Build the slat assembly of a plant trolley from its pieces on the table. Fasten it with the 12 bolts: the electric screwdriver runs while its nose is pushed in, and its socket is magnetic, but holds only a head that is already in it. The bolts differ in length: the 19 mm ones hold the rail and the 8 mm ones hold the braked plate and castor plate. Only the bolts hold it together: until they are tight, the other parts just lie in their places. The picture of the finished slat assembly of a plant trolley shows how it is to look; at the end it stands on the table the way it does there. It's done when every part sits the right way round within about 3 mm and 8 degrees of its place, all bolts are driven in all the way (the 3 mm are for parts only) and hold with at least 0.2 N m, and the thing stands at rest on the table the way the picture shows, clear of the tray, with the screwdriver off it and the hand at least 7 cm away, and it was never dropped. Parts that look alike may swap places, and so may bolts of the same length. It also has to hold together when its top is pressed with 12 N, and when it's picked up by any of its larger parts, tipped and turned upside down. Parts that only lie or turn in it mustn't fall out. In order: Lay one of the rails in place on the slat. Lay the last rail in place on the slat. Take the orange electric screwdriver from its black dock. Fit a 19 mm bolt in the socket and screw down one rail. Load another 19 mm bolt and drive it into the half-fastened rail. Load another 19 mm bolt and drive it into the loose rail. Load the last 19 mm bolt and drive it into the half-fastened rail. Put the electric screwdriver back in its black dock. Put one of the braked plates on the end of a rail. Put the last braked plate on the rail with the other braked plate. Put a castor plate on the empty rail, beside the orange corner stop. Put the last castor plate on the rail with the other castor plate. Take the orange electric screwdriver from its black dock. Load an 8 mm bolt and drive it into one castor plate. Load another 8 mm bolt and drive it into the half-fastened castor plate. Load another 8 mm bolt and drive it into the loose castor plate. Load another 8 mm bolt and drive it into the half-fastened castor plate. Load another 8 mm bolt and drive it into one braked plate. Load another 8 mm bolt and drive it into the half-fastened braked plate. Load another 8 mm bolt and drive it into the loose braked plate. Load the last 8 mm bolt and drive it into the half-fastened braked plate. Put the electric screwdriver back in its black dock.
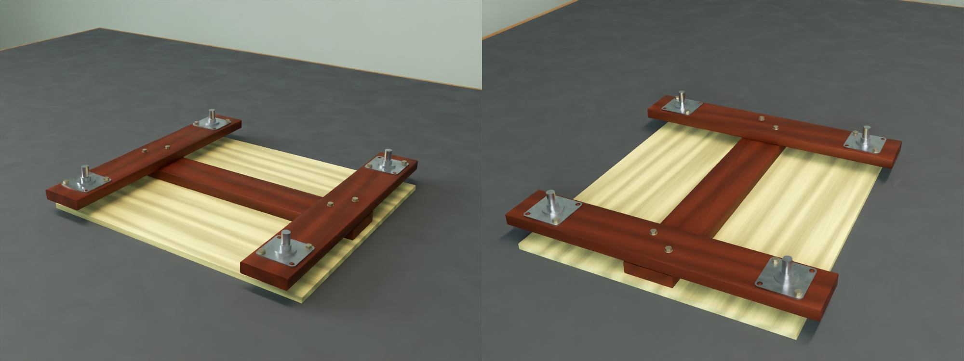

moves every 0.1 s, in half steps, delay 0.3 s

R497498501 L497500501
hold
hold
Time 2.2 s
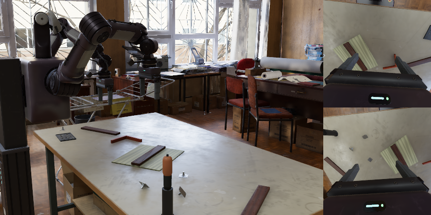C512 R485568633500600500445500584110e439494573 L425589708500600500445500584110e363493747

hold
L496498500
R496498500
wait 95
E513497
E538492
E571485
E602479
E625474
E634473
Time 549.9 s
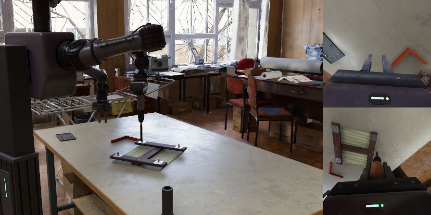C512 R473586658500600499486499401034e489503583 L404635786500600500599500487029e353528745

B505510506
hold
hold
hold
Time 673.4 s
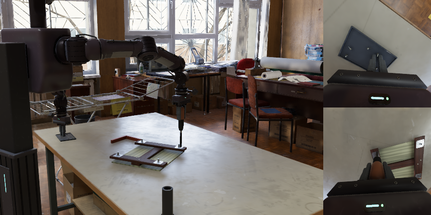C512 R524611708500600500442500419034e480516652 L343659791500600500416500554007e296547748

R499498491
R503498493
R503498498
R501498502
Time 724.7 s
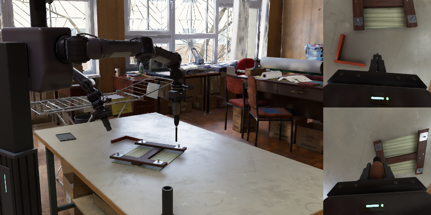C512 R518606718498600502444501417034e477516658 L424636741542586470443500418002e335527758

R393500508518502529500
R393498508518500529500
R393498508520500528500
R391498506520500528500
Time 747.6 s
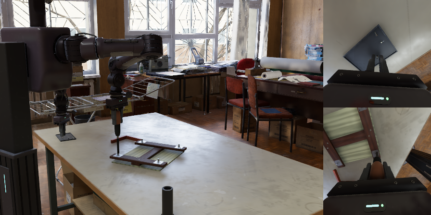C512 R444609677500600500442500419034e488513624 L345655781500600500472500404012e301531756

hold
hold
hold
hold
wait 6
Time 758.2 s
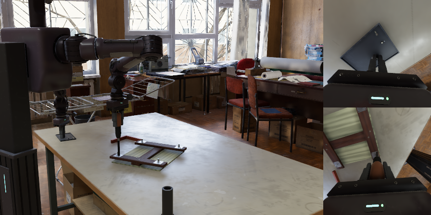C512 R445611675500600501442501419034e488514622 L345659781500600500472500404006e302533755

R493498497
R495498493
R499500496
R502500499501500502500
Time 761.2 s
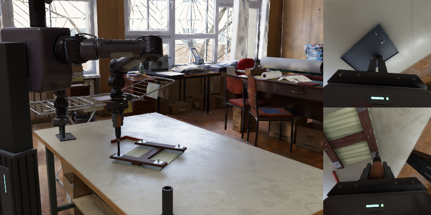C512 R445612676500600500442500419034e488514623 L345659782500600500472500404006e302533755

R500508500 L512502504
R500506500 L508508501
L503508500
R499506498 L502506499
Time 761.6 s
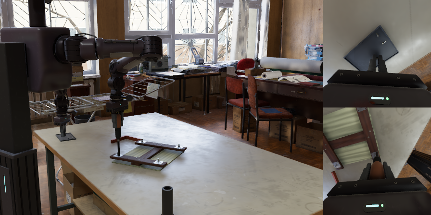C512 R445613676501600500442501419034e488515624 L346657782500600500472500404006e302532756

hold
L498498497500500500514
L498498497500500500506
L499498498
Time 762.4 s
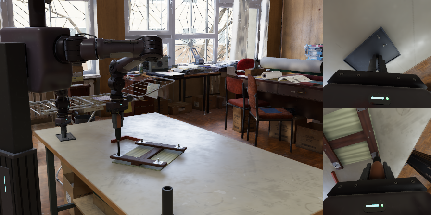C512 R445613676501600500442500418034e488515624 L347659783500600500472500404009e304533756

hold
hold
hold
hold
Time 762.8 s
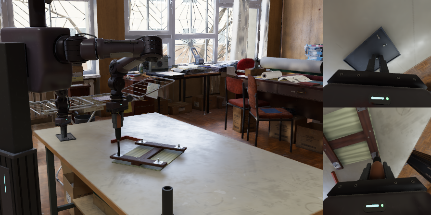C512 R445613676501600500442500418034e488515624 L347659783500600500472500404012e304533756

hold
hold
hold
hold
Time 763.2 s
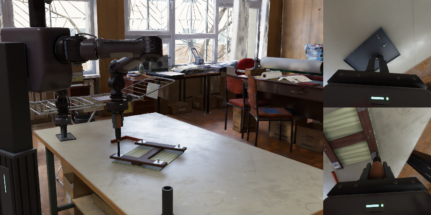C512 R445613676501600500442500418034e488515624 L347659783500600500472500404012e304533756

hold
hold
hold
hold
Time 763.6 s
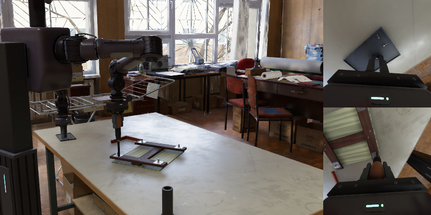C512 R445613676501600500442500418034e488515624 L347659783500600500472500404012e304533756

hold
hold
hold
hold
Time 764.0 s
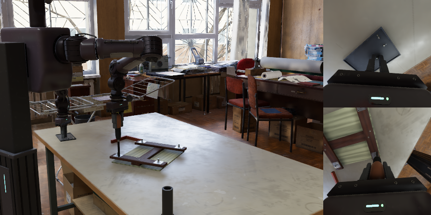C512 R445613676501600500442500418034e488515624 L347659783500600500472500404012e304533756

hold
hold
L497498500
R500506500 L491496501
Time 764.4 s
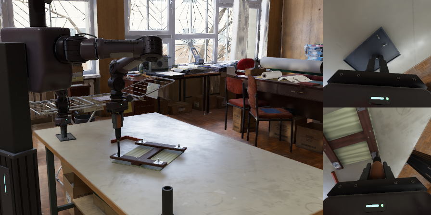C512 R445613676501600500442500418034e488515624 L347659783500600500472500404012e304533756

R500508500 L487494502
L486496500
R499506498 L488500501
L494504499
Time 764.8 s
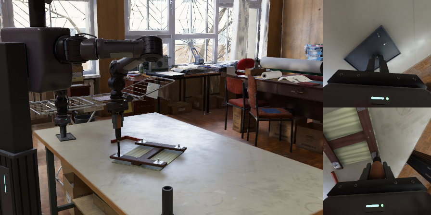C512 R445614676501600500443500418034e488515624 L346658783500600500472500404012e304533756

L499504498
hold
R499508498
hold
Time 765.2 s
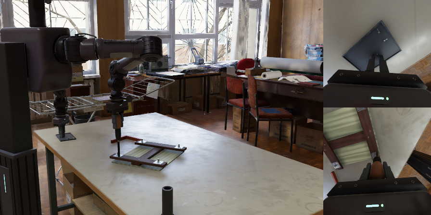C512 R445614676501600500442500418034e488515624 L344659783500600500472500404012e302533755

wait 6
R500508500
hold
hold
hold
hold
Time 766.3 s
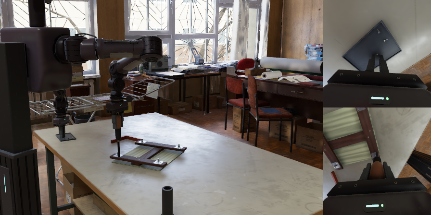C512 R445614676501600500442500418034e488515624 L344659783500600500472500404012e302533755

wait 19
L500500497500500500488
hold
R499506498
R499502498503498500500
R497498500503496500500
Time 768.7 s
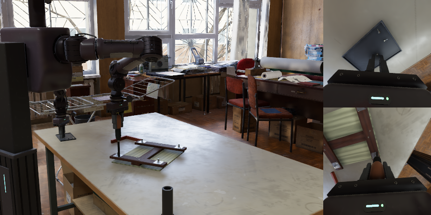C512 R445614676501600500442500418034e488515625 L344659783500600500472500404012e302533755

R497494500503496500500
R498494501
R498492501
R497486500
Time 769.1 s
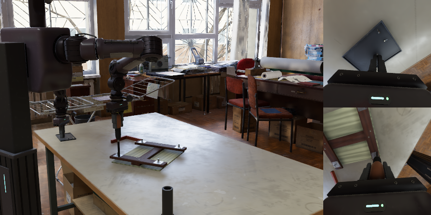C512 R445613676501600500443500418034e488515624 L344659783500600500472500404004e302533755

R497484500
R498490497500498500500
R500494497
hold
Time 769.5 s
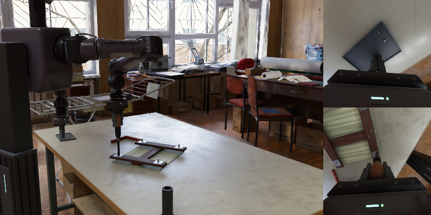C512 R444611676501600501444501417034e488514624 L344659783500600500472500404002e302533755

hold
hold
hold
hold
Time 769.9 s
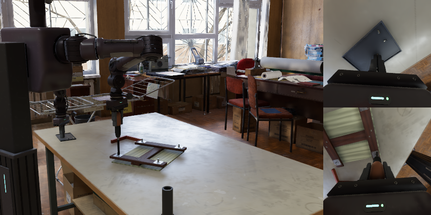C512 R444611676501600501445501417034e488514623 L344659783500600500472500404002e302533755

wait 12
R499496498 L499498498
R499492498 L499494498
R499484498 L500488500
R500474503501500502500 L505478497
R501468512503502505500 L510470490499502498500
R502466528508502511500e500484486 L527466483498504494500
R502466545513500518500 L547468474496506491500
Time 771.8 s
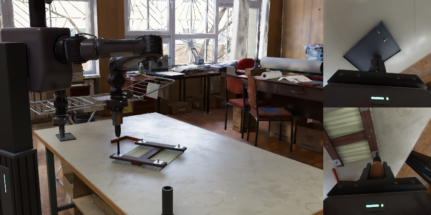C512 R444609676500600501445501417034e488513623 L344658784500600500472500404002e302532755

R506474564517500524500 L568474464493508490500
R511484578521500529500 L580480458491508487500
R513490584524502534500 L587482453491510484500
R510492586525502536500 L586486449491512484500
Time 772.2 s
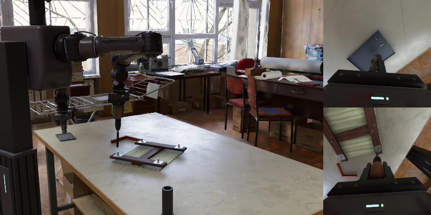C512 R445603681494600505444501417034e488510619 L348652781503600499470500405002e301528756

R508498587524502534500 L586486449491510484500
R509506589524502534500 L587486453491510484500
R510512579523502533500 L588486455493510483500
R508516566520500528500 L587486453493510483500
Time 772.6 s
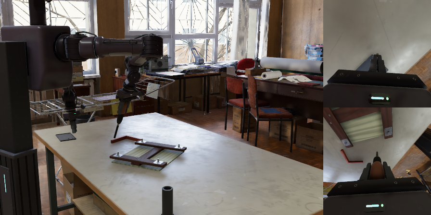C512 R447600701467592523444500417034e488514616 L369648770514598490461497408002e306529757

R504512547515500521500e498520531 L586484451493510483500
R500506527509502513500 L586484451493510483500
R498500511506502505500 L586482451493510483500
L584482455493510483500
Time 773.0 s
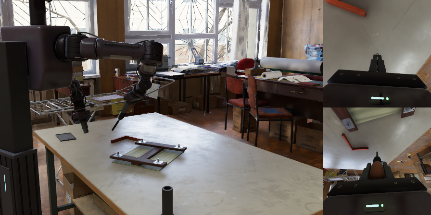C512 R449602718449578535443500418034e487520623 L387645761524596484455496411002e313532757

R497496500 L579482456493508483500
L571480459494506485500
L557478467497506490500
L541478475500504493500
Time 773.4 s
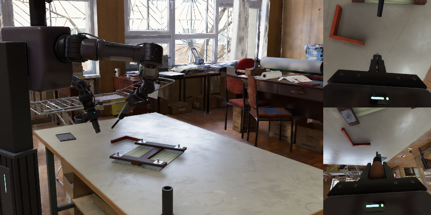C512 R450604723443571541442500418034e487522624 L409641750536590475446498416002e322535757

L524480485
L510486493499500498500
L502492496
L499494498
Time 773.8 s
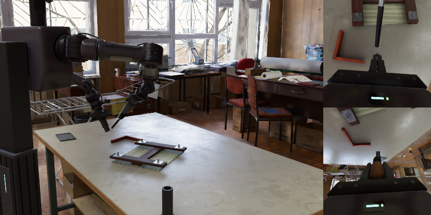C512 R450604723443571541442500418034e487522624 L422637742542586471443500418002e329537756

hold
hold
hold
hold
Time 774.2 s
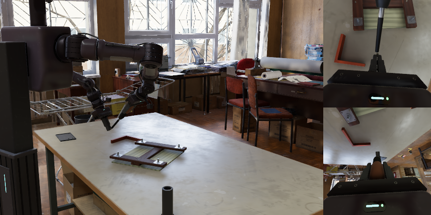C512 R450604723443571541442500418034e487522624 L424635741542586471443500418002e329537756

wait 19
L503498498
L506496498
L505494497
L500494497
L499496496
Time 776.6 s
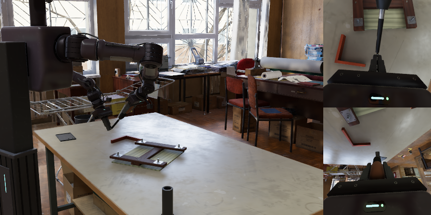C512 R450604723443571541442500418034e487522624 L425635741542586470443500418002e330537756

hold
L500498500
R497498500501500502500 L498496501
hold
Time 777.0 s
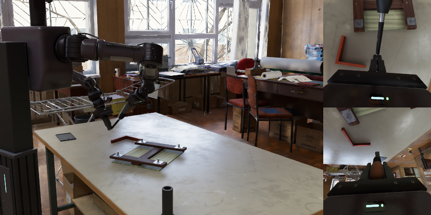C512 R450604723443571540442500418034e487522624 L426634741542586471443500418002e331536756

L497494500
L496494498
hold
L498498497
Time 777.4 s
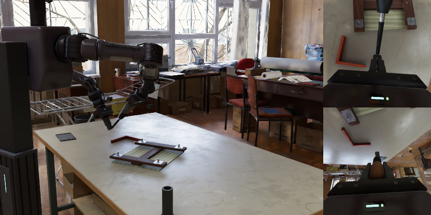C512 R450604723442571541442500418034e487522624 L426634741542586471443500418002e331536756

R496498498500496497500 L499500496
R497498500510486493500 L502500496
R497496500520478486500 L503500500
R496496498522474487500 L501498502
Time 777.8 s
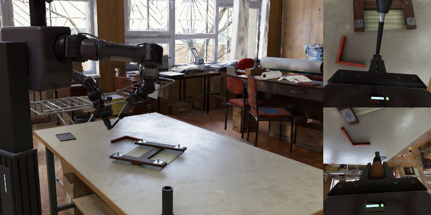C512 R450604723442571541443500418034e487522624 L425634741542586471443500418002e330536756

R496496498522472487500 L500496500
R496494498522472487500 L499494498
R496494498522472487500 L498494497
R496496498522472487500 L498496497
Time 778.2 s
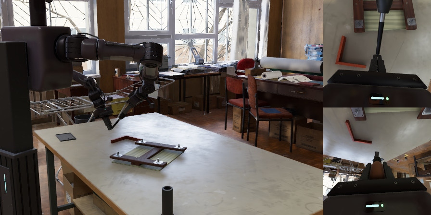C512 R450604723443571541455515412034e487521625 L426634741542586470443500418002e331536756

R494498499521472485500
R494498499521472485500
R496496498522474487500 L499498498
R496496498522474487500
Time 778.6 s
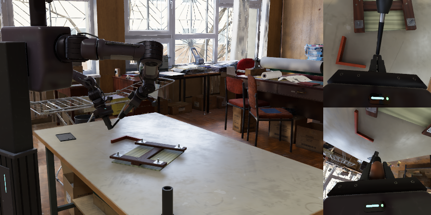C512 R450604723443571541478534409034e487520625 L426634741542586471443500418002e331536756

R496496498522472487500
R496496498522472487500e500488514
R496496498522472487500
R496498498522472487500
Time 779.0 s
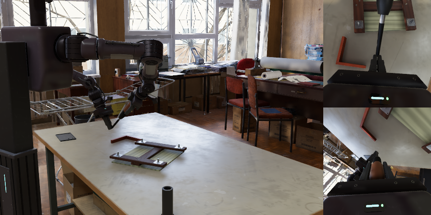C512 R450604723443571541505553415034e487518625 L426633740542586471443500418002e331536756

R496498498522472487500
R496496498522472487500
R496496498521472485500
R496496498521472488500
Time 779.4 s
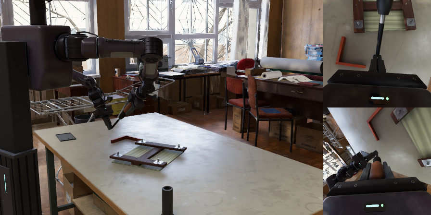C512 R450604723443571541528564429034e487516626 L426634740542586470443500418002e331536756

R496496498517478490500
R496496498502498499500
R496496498487512509500
R497498500493508507500 L497500500
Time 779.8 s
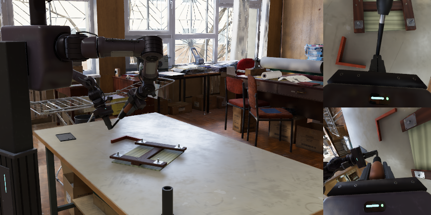C512 R450604723443571541547570446034e487514627 L426634740542586470443500418001e331536756

R496498498503496500500 L496500501
hold
hold
hold
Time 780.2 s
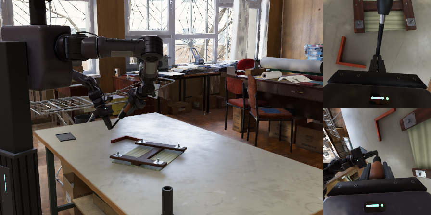C512 R450604723443571541546569444034e487515627 L426634741542586470443500418002e331536756

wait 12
L497500500502500499514
hold
L497500500
hold
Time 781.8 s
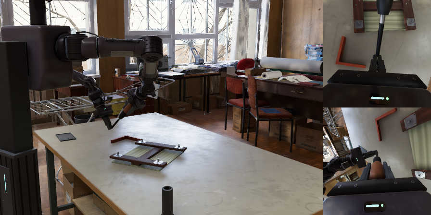C512 R450604723443571541547570446034e487515627 L426634740542586470443500418002e331536756

hold
hold
hold
hold
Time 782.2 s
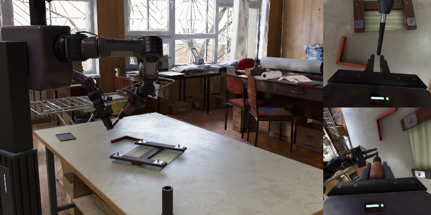C512 R450604723442571541547570446034e487515627 L426634741543586471443501418016e331536756

hold
hold
hold
hold
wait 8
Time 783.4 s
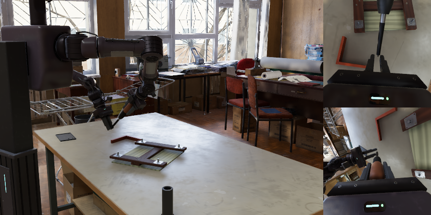C512 R450604723442571541547570446034e487515627 L426634741543586471443501418016e331536756

hold
hold
hold
hold
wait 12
